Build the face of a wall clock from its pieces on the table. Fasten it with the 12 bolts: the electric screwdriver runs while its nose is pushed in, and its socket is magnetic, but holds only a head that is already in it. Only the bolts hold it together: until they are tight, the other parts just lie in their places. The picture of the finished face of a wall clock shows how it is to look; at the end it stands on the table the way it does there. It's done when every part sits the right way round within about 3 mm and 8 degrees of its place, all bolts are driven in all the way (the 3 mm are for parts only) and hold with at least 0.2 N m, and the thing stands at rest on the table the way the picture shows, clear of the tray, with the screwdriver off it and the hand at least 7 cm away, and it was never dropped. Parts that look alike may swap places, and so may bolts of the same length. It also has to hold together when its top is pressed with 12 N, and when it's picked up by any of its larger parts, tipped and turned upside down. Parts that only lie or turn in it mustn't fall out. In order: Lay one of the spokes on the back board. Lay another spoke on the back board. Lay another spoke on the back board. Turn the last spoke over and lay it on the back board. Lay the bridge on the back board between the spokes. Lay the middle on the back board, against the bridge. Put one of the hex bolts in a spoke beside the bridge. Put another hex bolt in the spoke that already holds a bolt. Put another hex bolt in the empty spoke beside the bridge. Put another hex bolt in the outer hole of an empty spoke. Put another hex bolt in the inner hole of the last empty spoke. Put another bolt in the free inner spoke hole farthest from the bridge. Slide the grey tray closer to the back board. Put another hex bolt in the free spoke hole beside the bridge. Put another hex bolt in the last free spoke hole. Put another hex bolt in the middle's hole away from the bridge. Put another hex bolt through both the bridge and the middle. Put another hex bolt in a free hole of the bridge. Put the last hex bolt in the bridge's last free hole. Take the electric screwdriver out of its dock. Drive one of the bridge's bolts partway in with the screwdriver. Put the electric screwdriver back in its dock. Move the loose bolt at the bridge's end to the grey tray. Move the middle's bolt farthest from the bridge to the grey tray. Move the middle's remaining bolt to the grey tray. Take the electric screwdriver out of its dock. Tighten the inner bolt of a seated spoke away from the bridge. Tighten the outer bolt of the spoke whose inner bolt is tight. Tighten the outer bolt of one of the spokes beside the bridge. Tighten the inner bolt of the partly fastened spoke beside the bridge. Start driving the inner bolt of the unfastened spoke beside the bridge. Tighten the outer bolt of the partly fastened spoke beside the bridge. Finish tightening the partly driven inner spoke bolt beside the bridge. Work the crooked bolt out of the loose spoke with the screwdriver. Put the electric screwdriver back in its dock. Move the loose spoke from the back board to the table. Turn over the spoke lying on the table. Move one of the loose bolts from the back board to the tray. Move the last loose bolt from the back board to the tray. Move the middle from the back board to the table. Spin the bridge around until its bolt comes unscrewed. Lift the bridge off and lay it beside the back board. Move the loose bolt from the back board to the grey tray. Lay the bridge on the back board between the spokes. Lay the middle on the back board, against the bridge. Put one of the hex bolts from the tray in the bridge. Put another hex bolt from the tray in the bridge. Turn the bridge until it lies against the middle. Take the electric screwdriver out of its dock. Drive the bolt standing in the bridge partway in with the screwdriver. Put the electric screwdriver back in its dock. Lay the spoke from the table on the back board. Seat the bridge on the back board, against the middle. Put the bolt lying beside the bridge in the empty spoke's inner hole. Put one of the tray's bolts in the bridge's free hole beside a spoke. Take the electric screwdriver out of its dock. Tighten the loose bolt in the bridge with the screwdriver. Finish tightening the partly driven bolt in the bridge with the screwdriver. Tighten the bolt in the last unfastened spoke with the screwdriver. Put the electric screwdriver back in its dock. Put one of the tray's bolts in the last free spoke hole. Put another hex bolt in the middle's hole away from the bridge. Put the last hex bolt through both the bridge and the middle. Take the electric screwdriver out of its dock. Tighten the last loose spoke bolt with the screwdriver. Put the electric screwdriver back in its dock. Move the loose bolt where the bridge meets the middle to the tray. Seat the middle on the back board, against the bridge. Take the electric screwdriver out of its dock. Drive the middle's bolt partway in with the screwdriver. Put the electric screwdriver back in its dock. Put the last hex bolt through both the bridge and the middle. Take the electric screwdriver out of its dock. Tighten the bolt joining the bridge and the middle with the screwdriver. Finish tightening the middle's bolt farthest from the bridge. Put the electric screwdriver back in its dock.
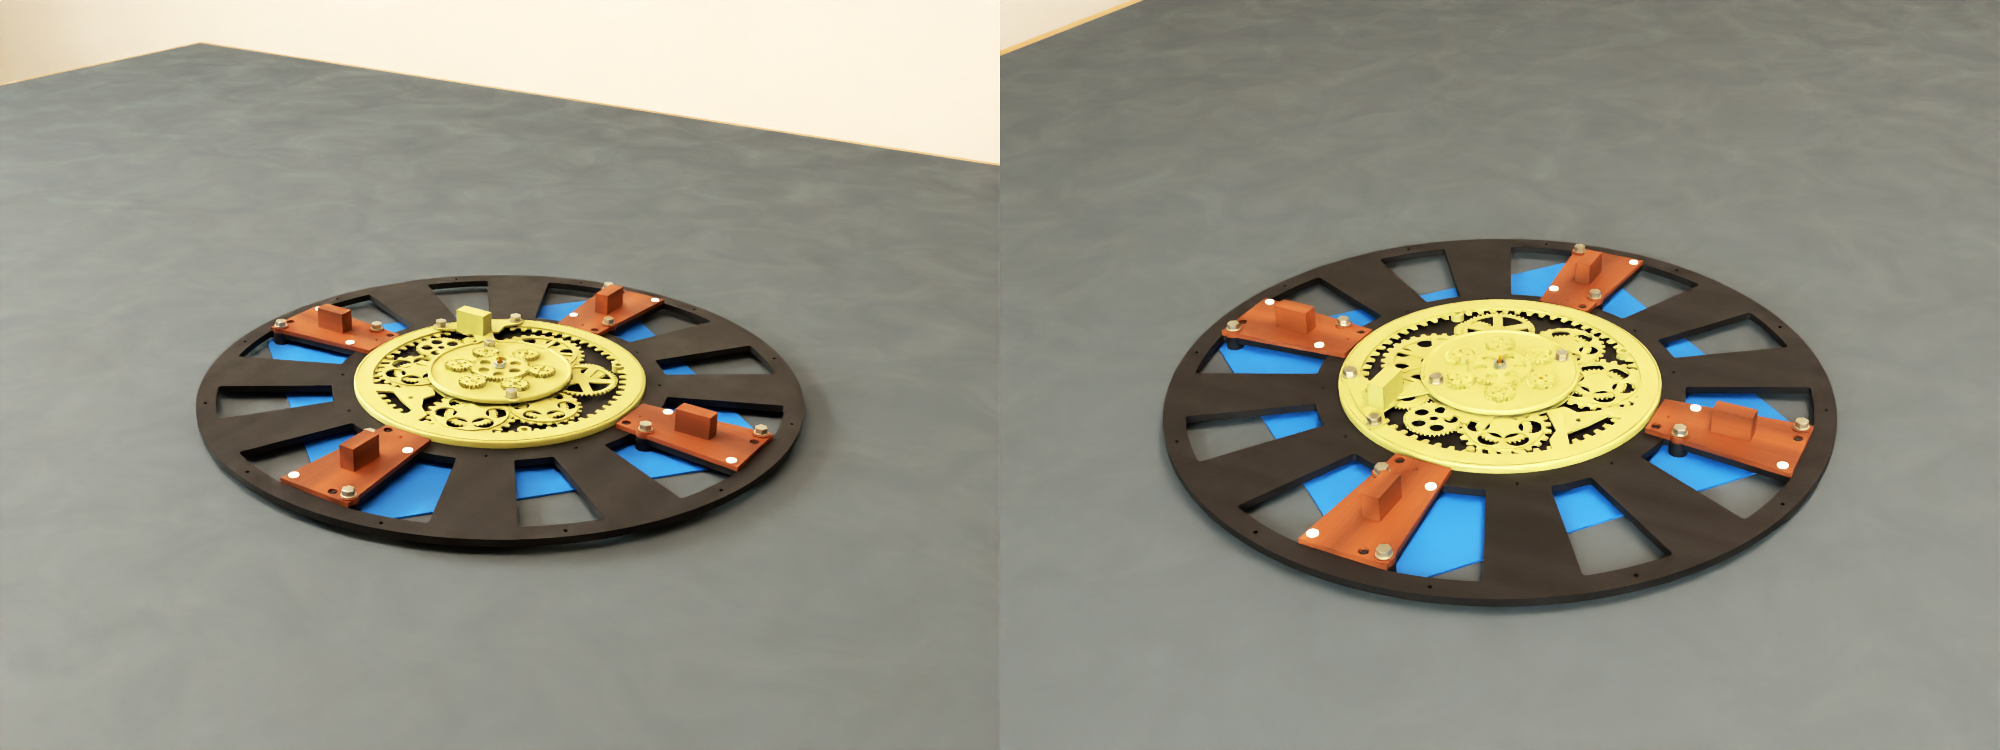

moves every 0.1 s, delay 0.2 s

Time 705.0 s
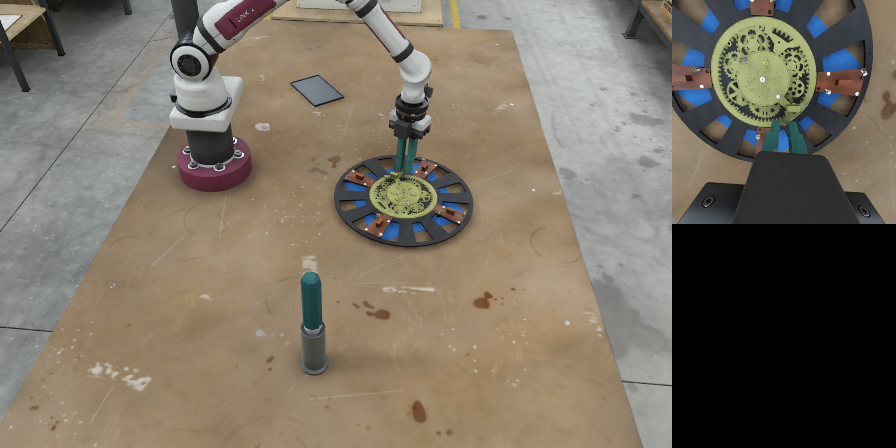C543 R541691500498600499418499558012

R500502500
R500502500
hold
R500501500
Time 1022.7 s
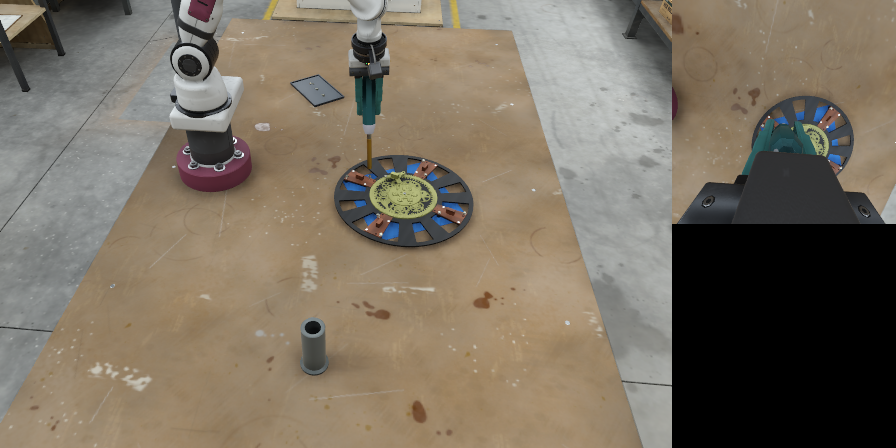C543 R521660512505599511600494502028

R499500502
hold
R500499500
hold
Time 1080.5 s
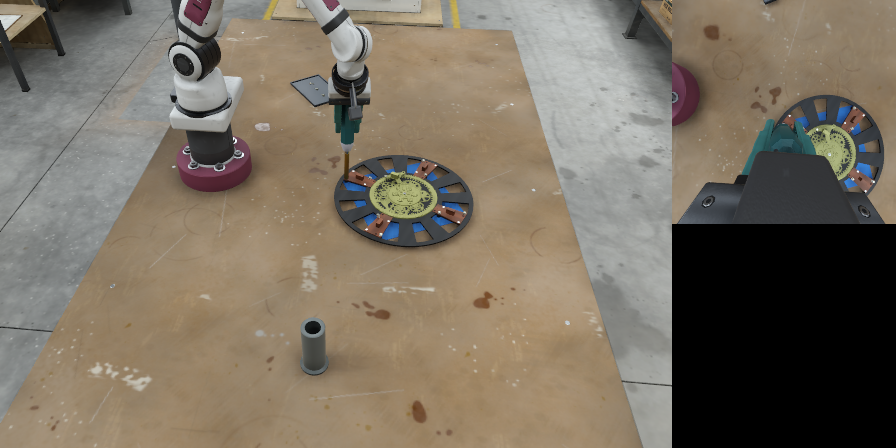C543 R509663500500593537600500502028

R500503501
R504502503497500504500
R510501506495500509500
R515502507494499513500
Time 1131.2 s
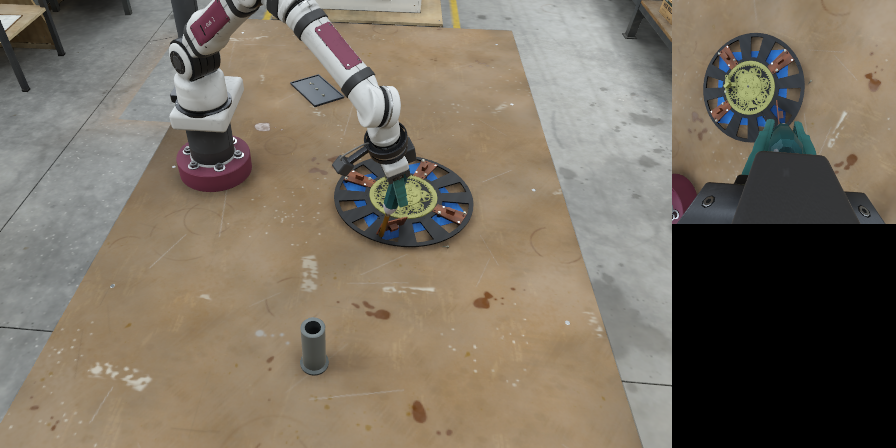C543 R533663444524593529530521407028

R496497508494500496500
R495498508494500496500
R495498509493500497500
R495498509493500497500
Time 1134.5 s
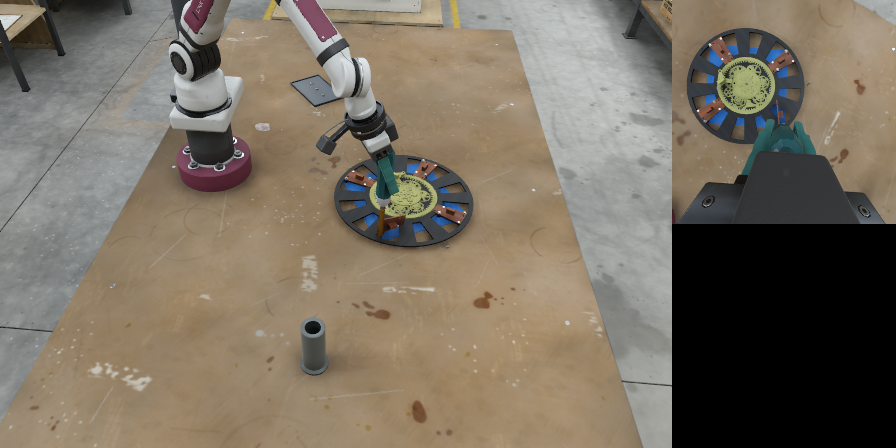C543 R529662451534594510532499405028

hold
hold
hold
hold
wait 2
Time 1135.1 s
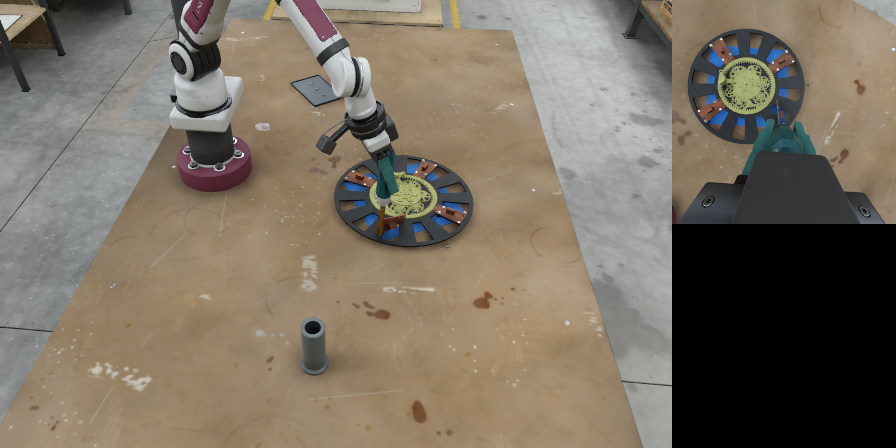C543 R529662451534594511532499405028

hold
hold
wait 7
R499500497503500499500
R498501491508500498500
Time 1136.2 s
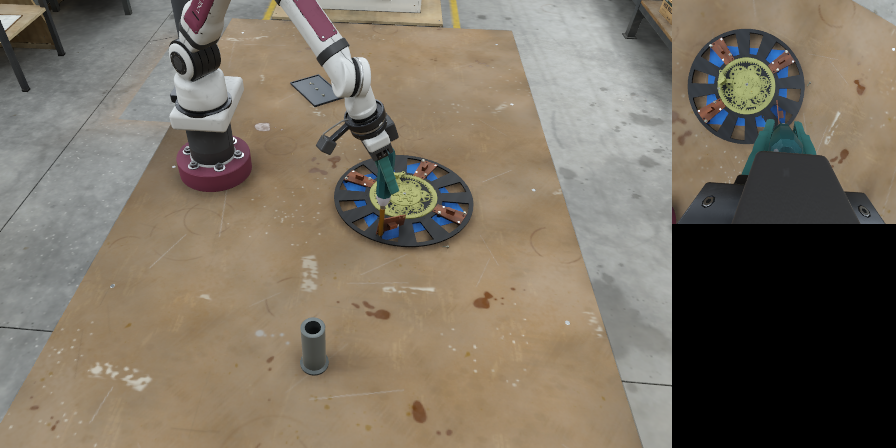C543 R529662451534594511532499405028

R498503485512500499500
R498503482516500499500
R497504480518500498500
R497505479518500497500
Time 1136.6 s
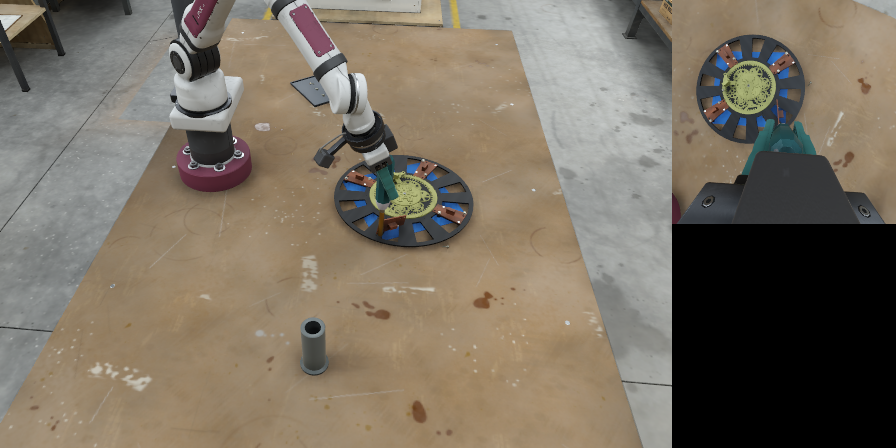C543 R529662446535591523532512406028

R497504481516500498500
R498504484513501498500
R500503488509501499500
R500500493
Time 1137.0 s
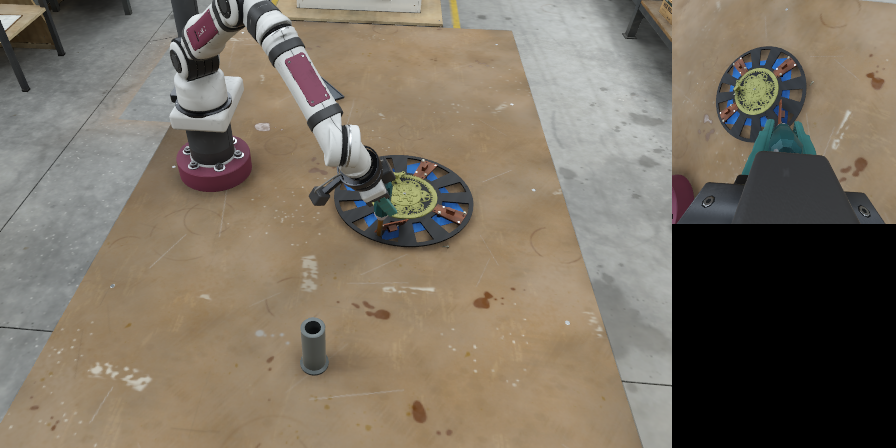C543 R527664438537581546533535412028

R501494499498500500500
R501488504494500500500
R501487508492498500500
R501490512493493499500
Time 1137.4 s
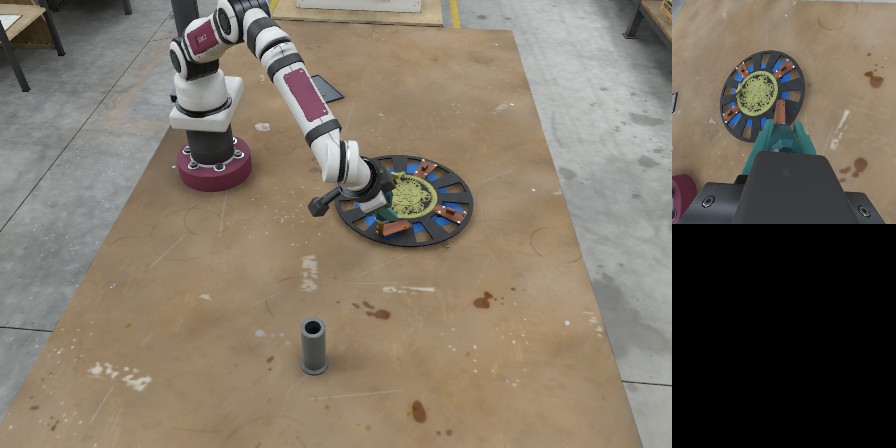C543 R528664436538579549532538414028

R501492521492486497500
R501491532489478495500
R501491539486473494500
R501492542486470495500
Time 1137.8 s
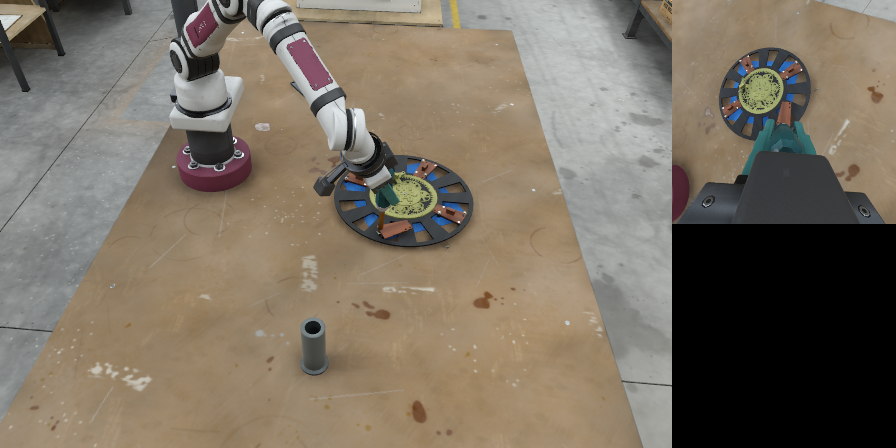C543 R528659443534584542545525414028

R501495542486469497500
R502499540487470498500
R502501533489475499500
R501501522493482500500
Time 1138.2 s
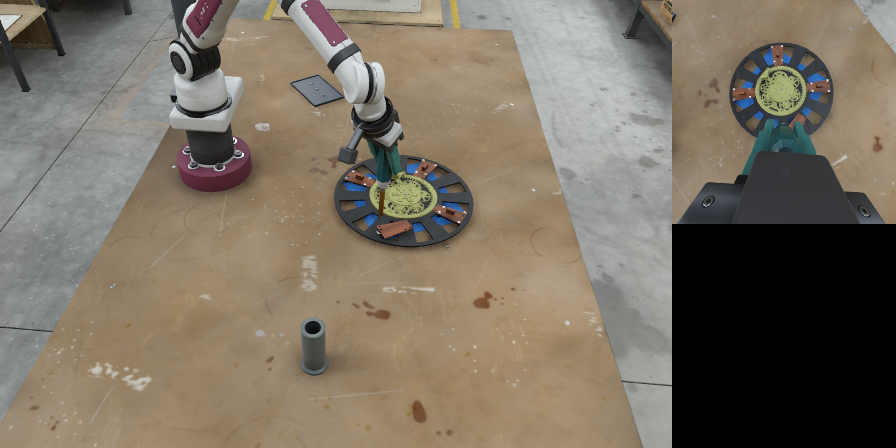C543 R529657461523590536579504438028

R501501512497490500500
R501500504499496500500
hold
hold
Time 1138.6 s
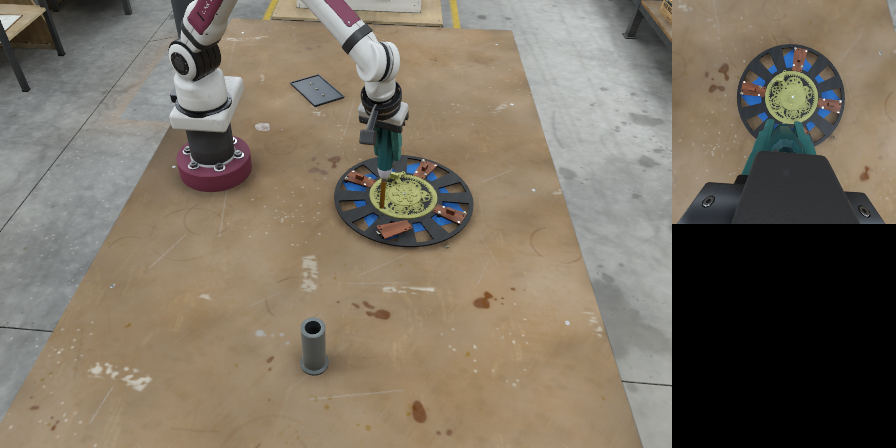C543 R529658469516593532590499457028

hold
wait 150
R499498497500502500500
R497494490500507500500
R494489478500515500500
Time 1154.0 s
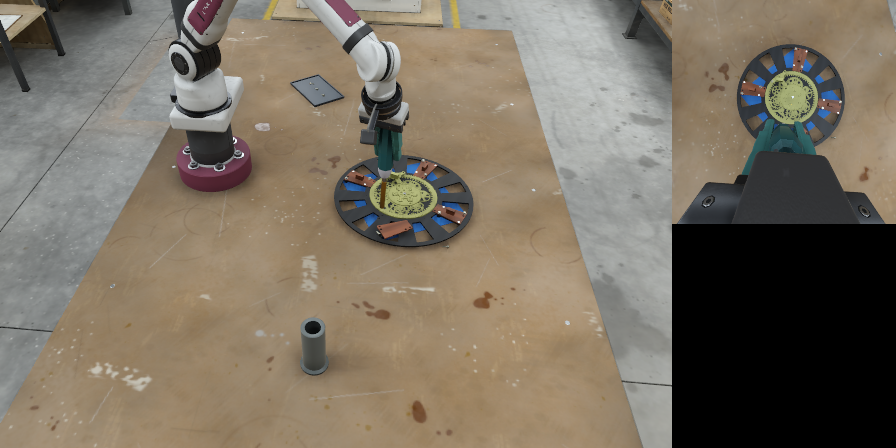C543 R529658469516593532590499457028

R491483465499524501500
R488479455499530501500
R486478451499533500500
R485479449500534500500
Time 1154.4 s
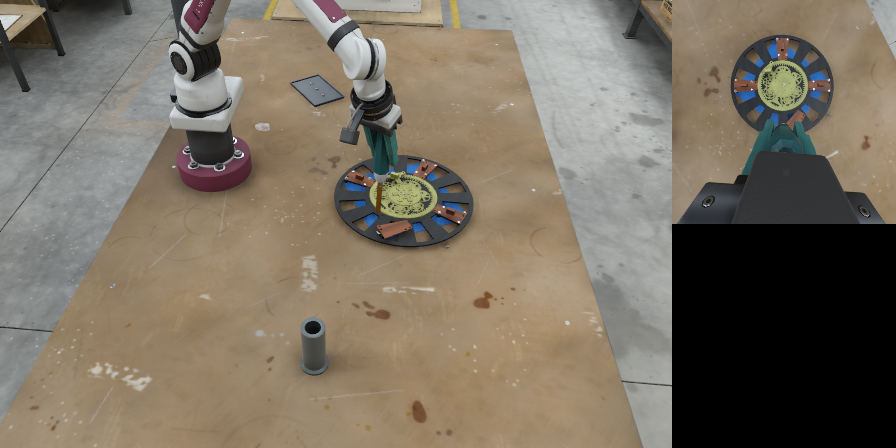C543 R527653460522593528580499440028

R484481448500534501500
R483482447500534501500
R482483447499535501500
R482485447499535501500
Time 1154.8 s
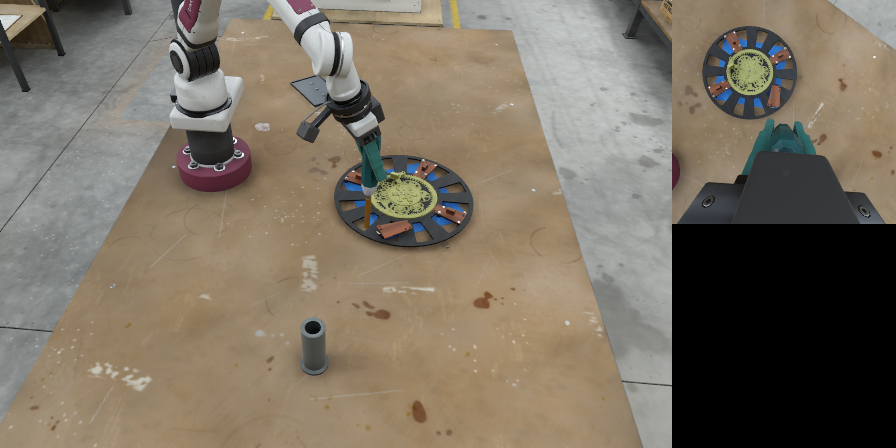C543 R520644436533593513537500407028

R481487447499534500500
R480490446499534500500
R480492445499534500500
R479495445499533500500
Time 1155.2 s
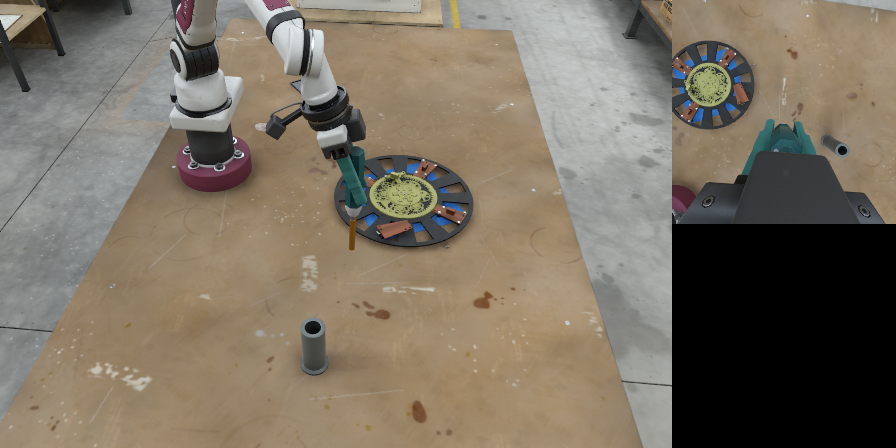C543 R512638414535594496488500401028

R476496445499533500500
R476497445499532501500
R478497446499531501500
R481498453499526500500
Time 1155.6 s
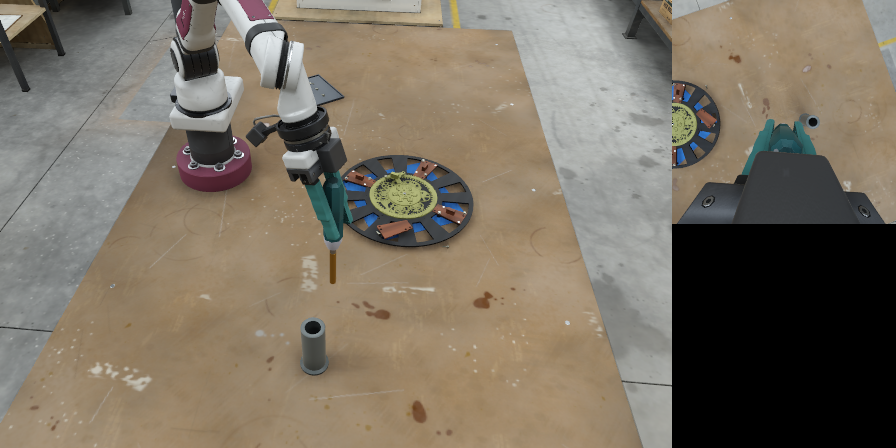C543 R504637394530594482449500414028

R485498466498519500500
R490498479498512500500
hold
hold
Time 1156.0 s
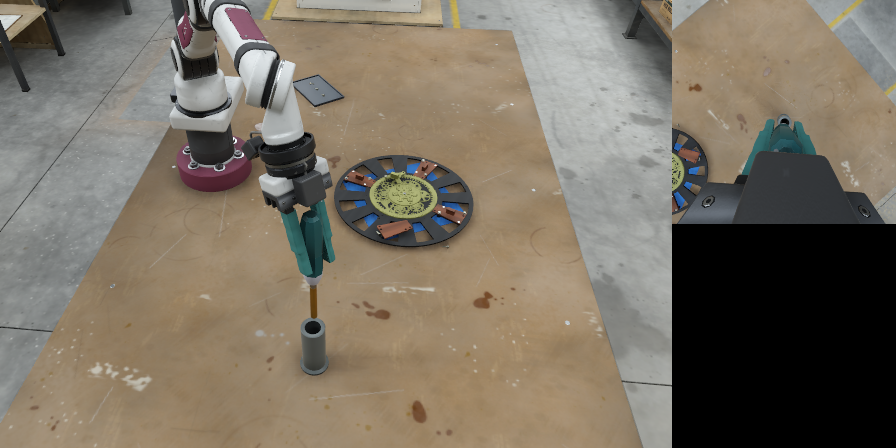C543 R496636375520594472420499440028

hold
R500499500
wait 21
R500500500
R500506500
R500516500
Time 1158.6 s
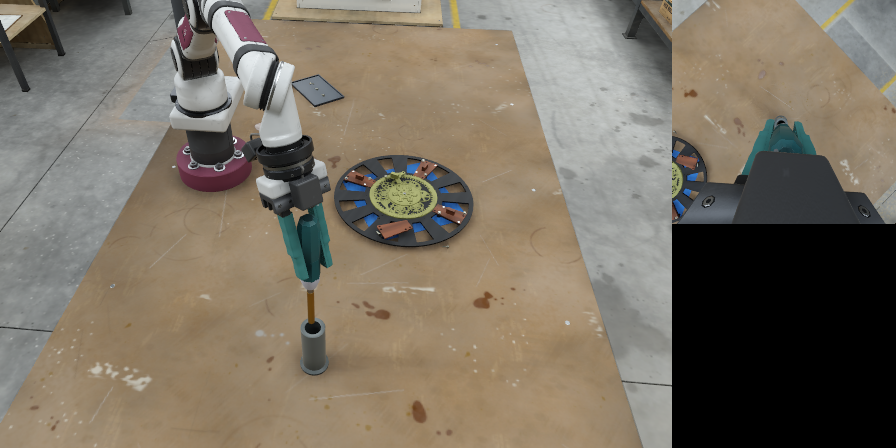C543 R495636373519594471419499442028

R500529501
R500539501
R500543502500501499500
R500541502
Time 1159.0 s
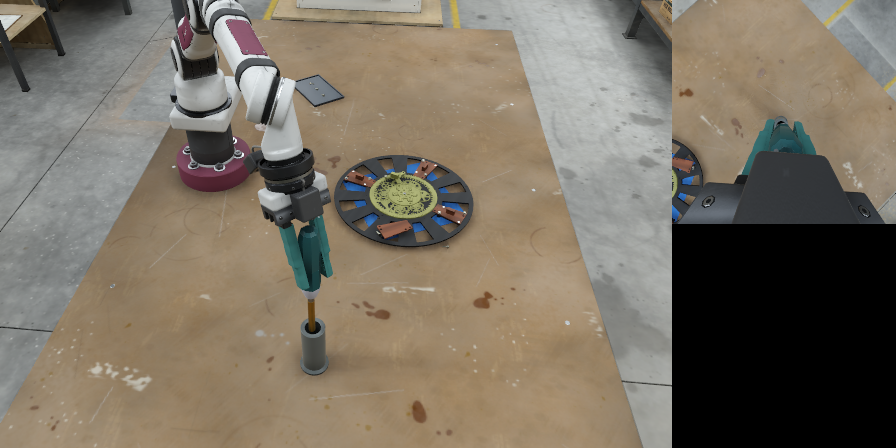C543 R495642373520594471419499442028

R500533501
R500523501
R500514501
R500509501
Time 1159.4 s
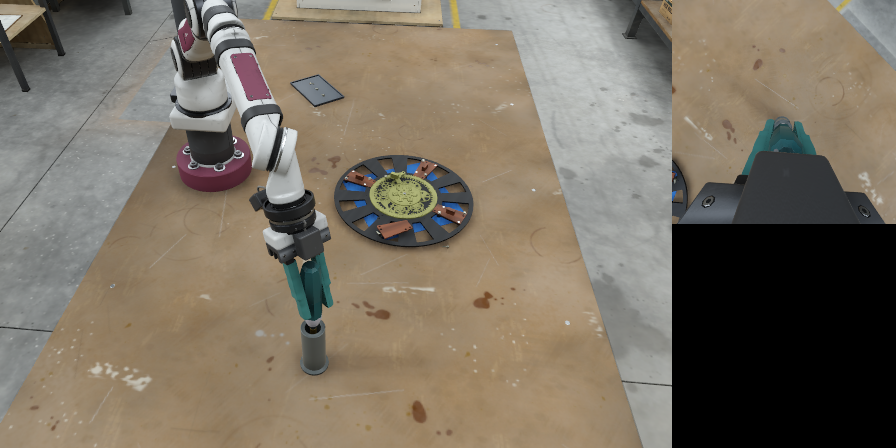C543 R496659374520593470418499442028

R500504500
hold
hold
hold
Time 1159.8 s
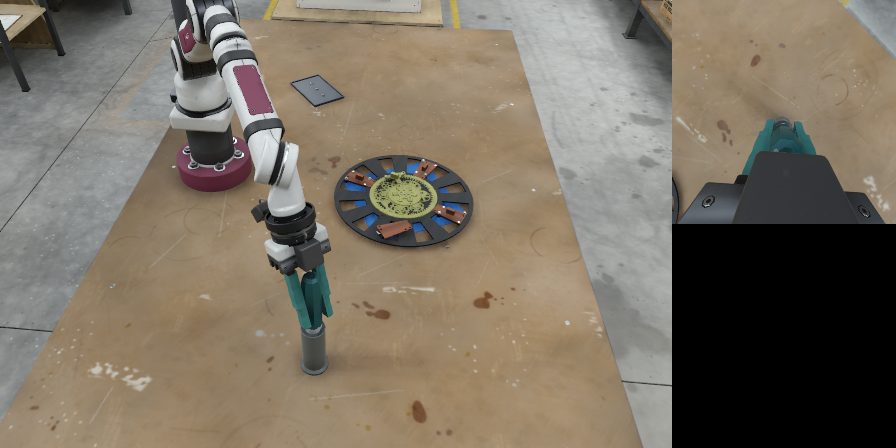C543 R495664374520593470418499442028

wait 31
R500501501500500500524
hold
hold
R500501500
hold
hold
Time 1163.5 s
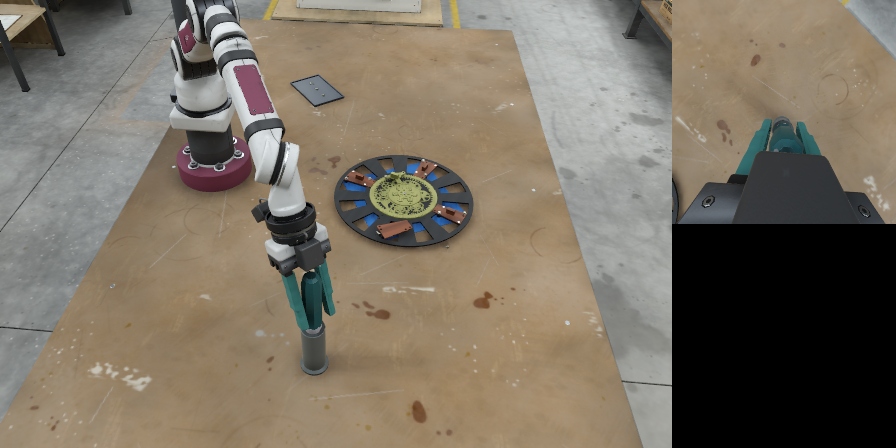C543 R495664374520593470418499442043

R500500500
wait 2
R499496501
R498490503
R496480507
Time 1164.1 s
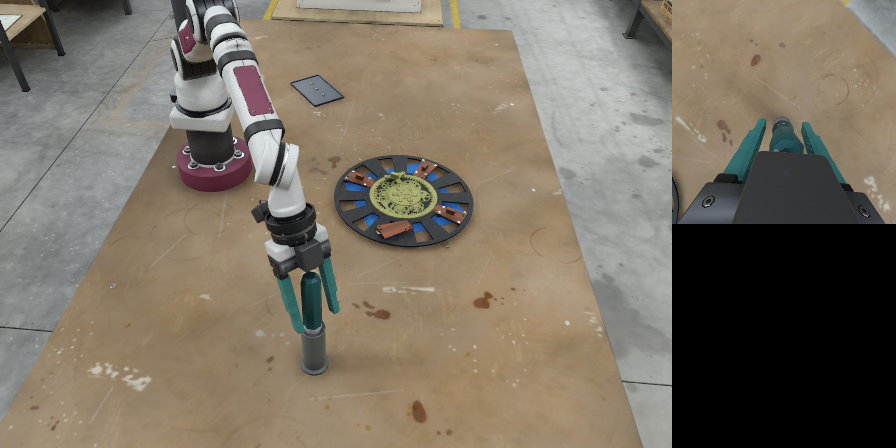C543 R495664374520593470418499442052

R493469510
R491461512
R491459513501500500500
R495464518503503499500
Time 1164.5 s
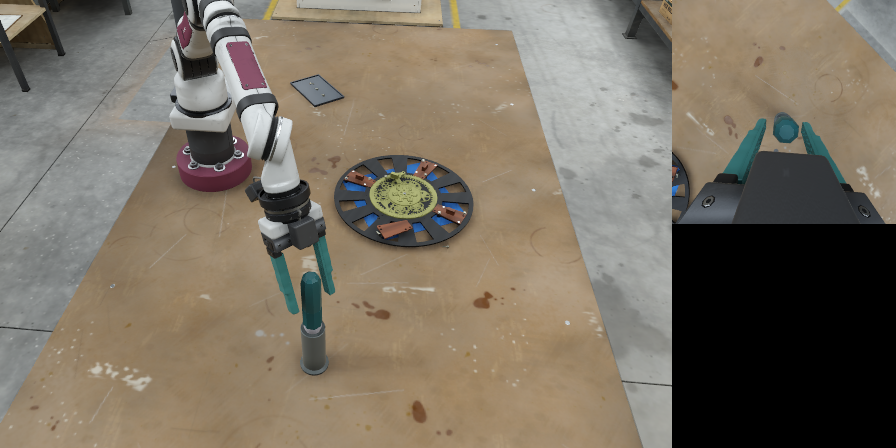C543 R493654377520593470418499442052

R501472525505508498500
R509484535507515497500
R517496544510521495500
R521504550512525495500
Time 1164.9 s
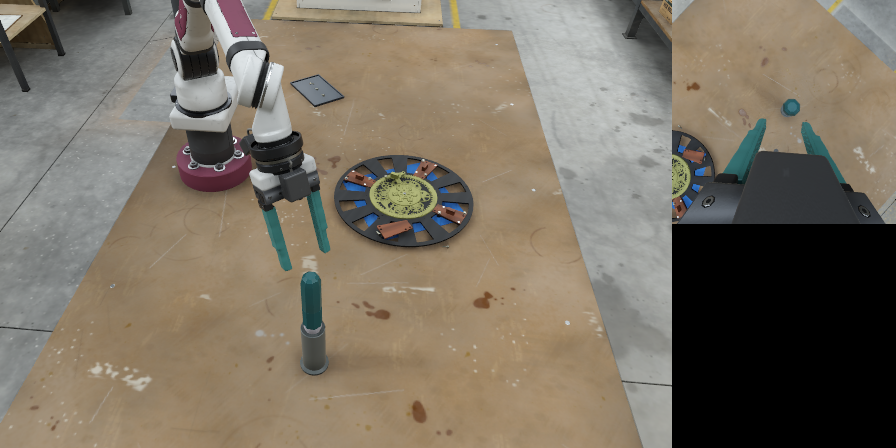C543 R492640386520594472414503449052

R522508552512527495500
R522511551512529496500
R522513550513530497500
R522517548513530498500
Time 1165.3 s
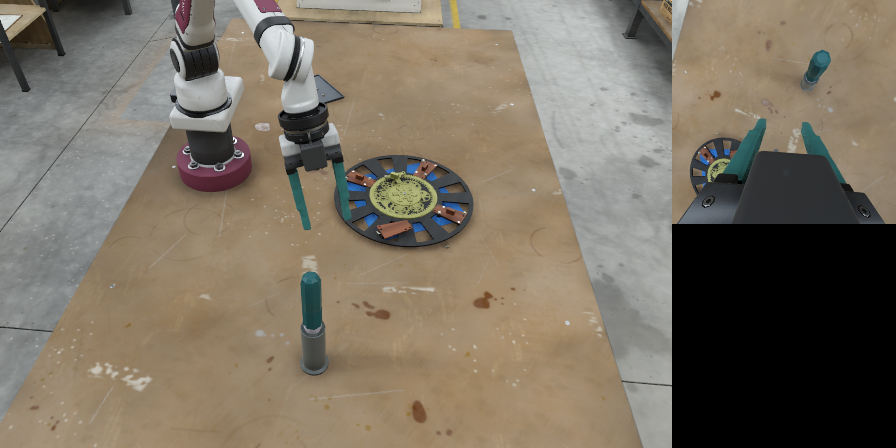C543 R500642406518596479402514484052

R523523546512530499500
R524528543511531500500
R525532540510530501500
R526534537508529501500
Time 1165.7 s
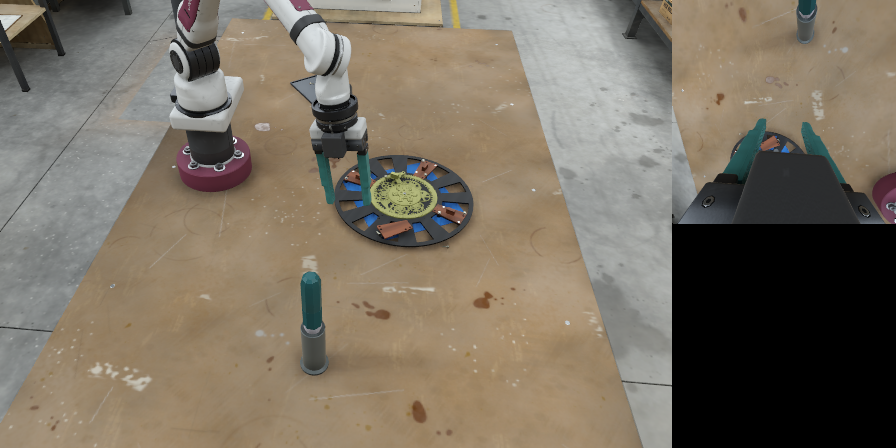C543 R509650426512599488406515530052

R528536534507529501500
R529538531506528502500
R529539528506526503496
R529538527504525503500
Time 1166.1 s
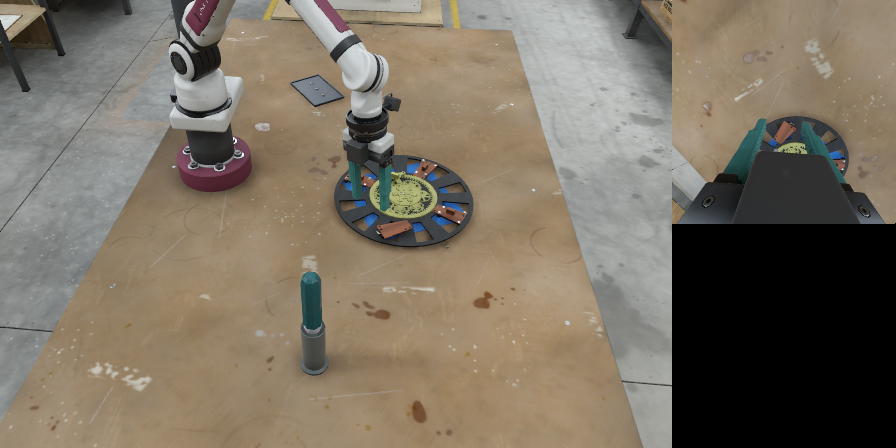C543 R519664441505600494426508567052

R528537526503524502500
R523531521502520502500
R516522515502514501500
R509512510501508500500
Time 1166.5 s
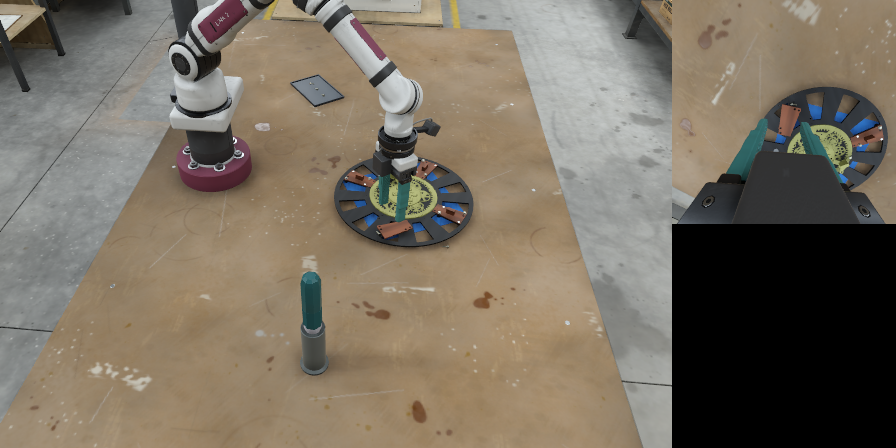C543 R531680452499600499454500589048

R504505505
R502501501
hold
hold
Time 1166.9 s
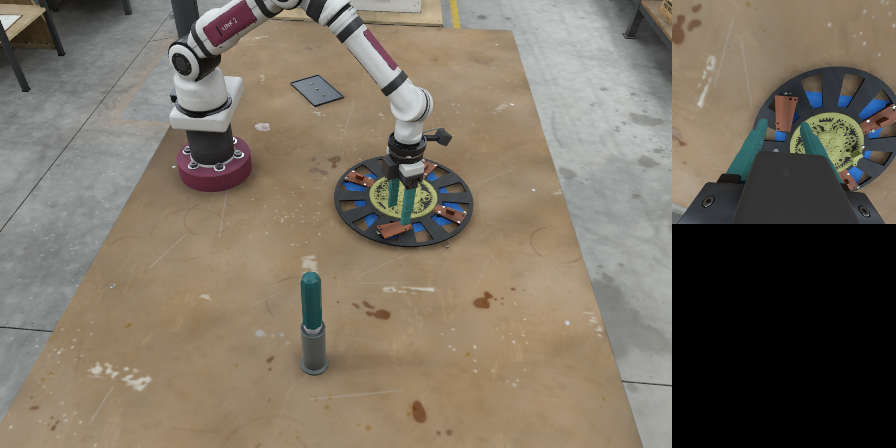C543 R534684456498600500463499593048

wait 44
R500502500
R499507500
R498513501500499500496
R498519501
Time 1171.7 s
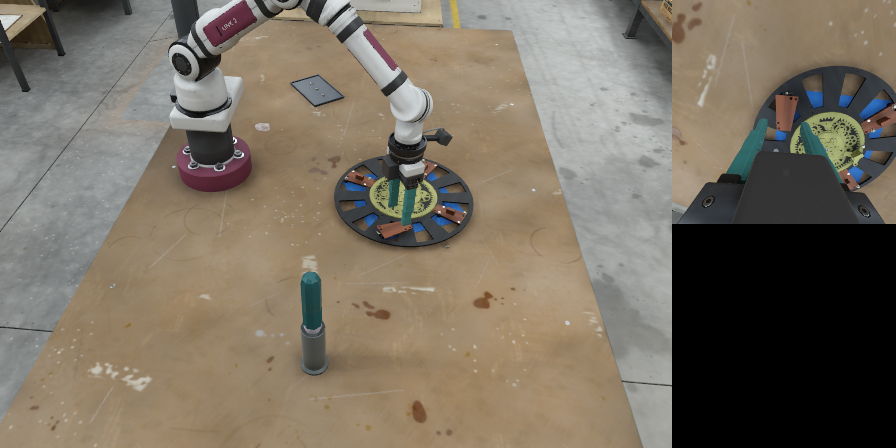C543 R534684455498600500463499593048

R499521501
R500517500
R500511500
R500506500
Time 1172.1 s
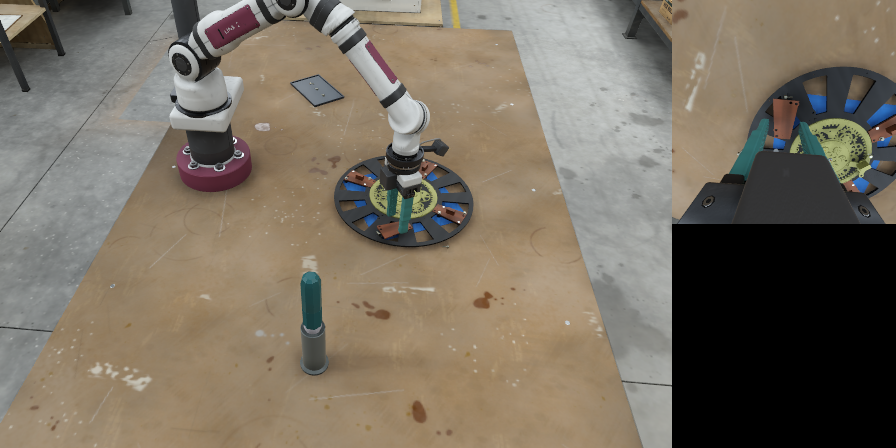C543 R534691456498600500462499593044

R500504500500500500496
hold
R500500500
R500500500500500500496
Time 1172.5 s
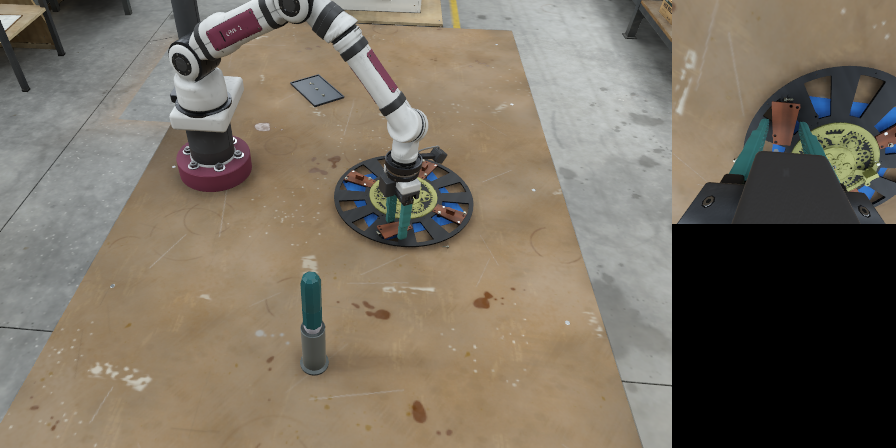C543 R534695456498600500462499593044

R500500500
R500500500500500500496
hold
R500500500500500500496
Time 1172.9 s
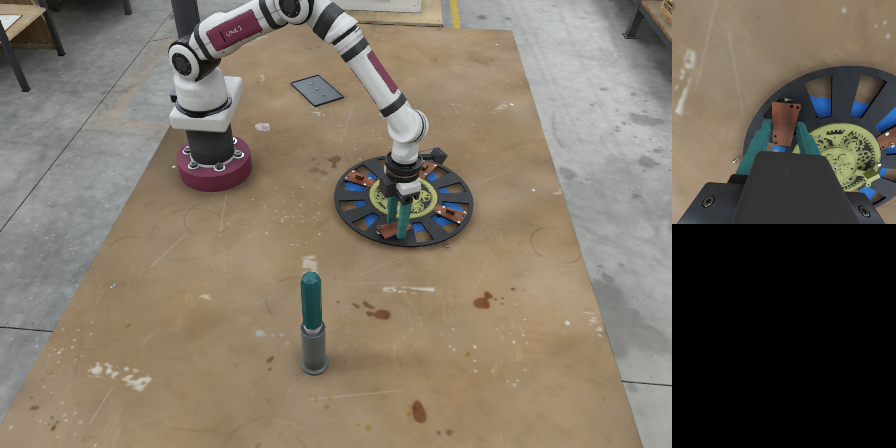C543 R534695456498600500462499593036

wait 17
R500499500
R500497500
R500493500
R500487500
R499482498500497500500
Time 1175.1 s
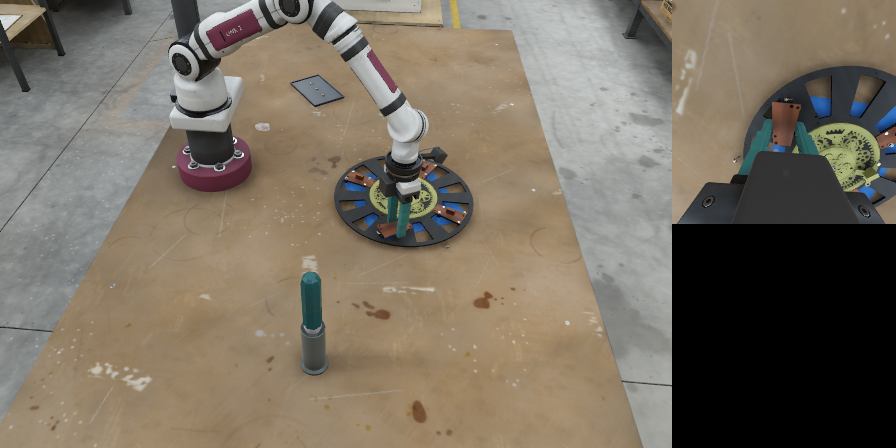C543 R534694456498600500462499593033

R498480494500491500500
R495484490500484501500
R493490484500475501500
R492496479500468500500
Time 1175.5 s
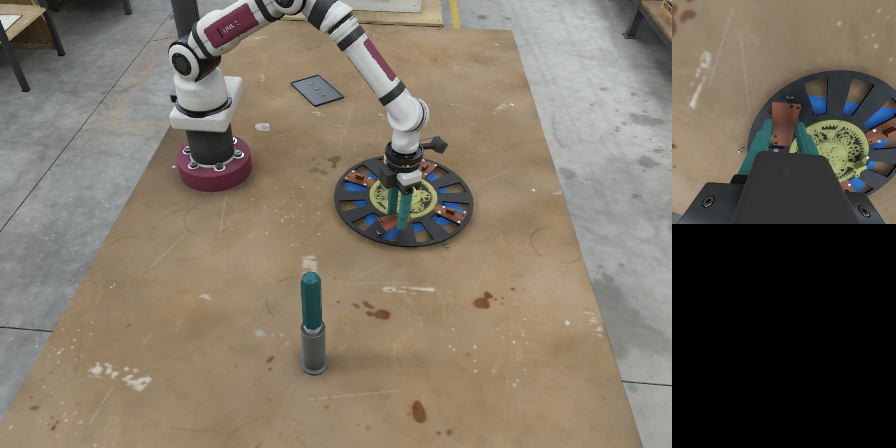C543 R533688455498600500457499590033

R492499477500465500500
R491501476500464500500
R491501476500464500500
R491501476499464500500
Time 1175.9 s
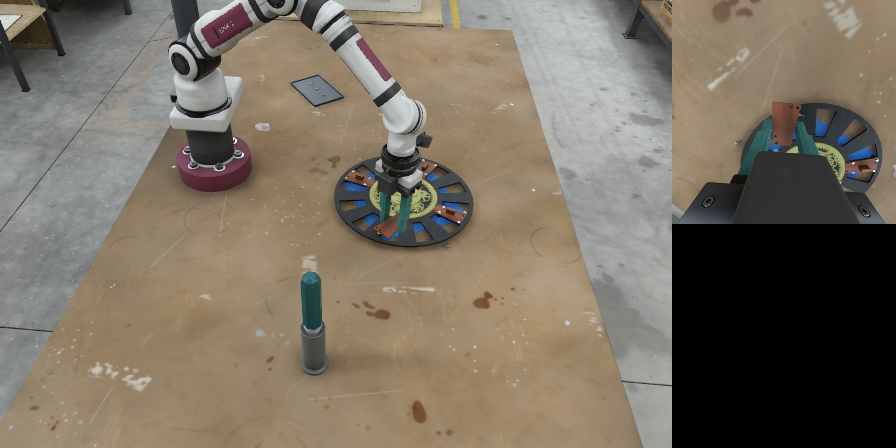C543 R530685446498600500424499565033

R491500477499464500500
R490500477499464500500
R491501476499464500500
R492504478500467500500
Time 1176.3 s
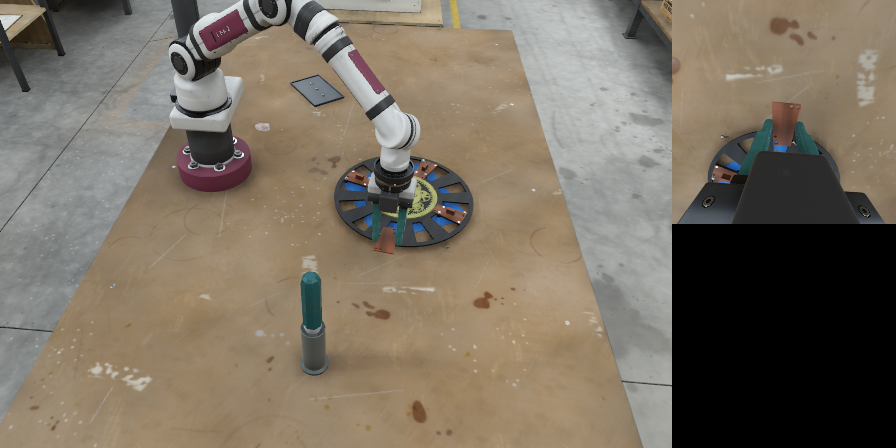C543 R526685436499600499402499518033

R493507482500472500500
R495512487499481500500
R497517493499490500500
R499518497
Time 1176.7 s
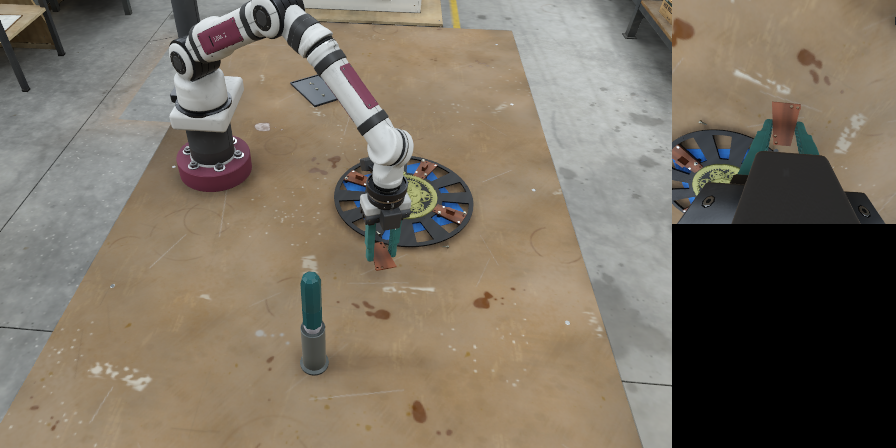C543 R523687427500600499404500471033

R500514499
R500508500
R500503500
R500501500
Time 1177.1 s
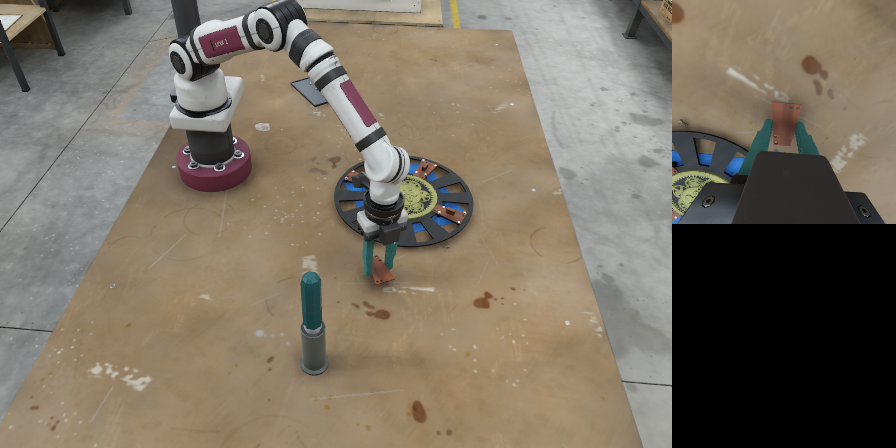C543 R523694425500600498407499462033

hold
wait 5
R500501500
R500503500
R500504500
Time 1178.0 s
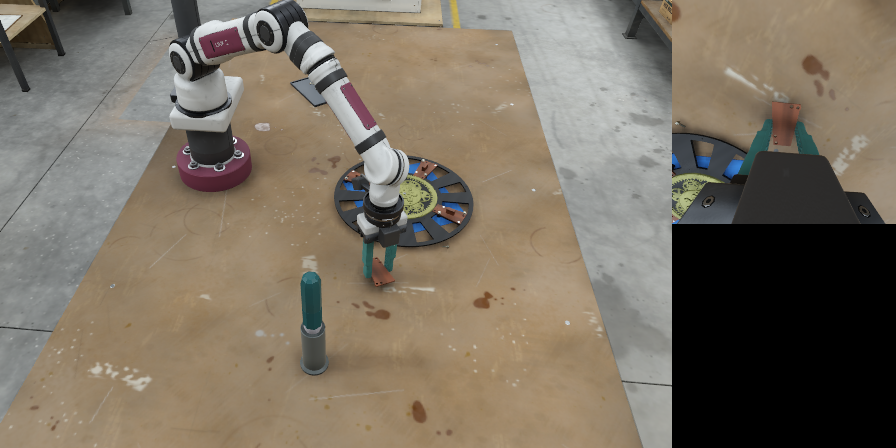C543 R523694425500600498407499462033

R500503500
R500502500
hold
hold
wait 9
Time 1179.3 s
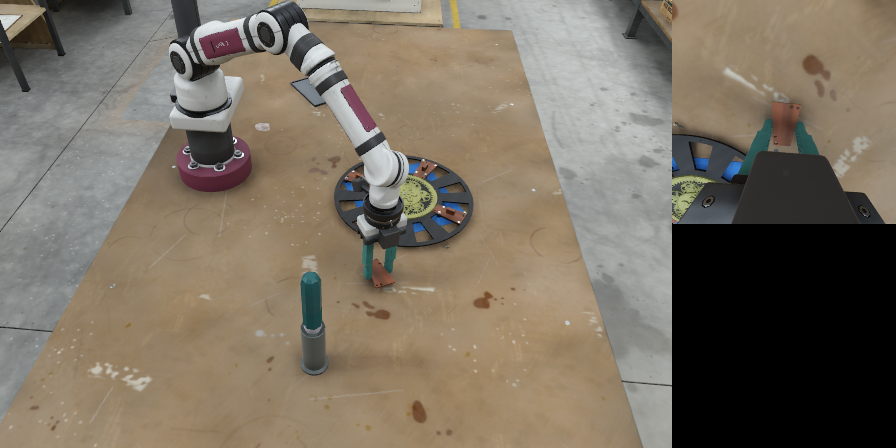C543 R523695424500600498407499462033

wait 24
R500502500500500501514
R500502500500500501513
hold
hold
hold
hold
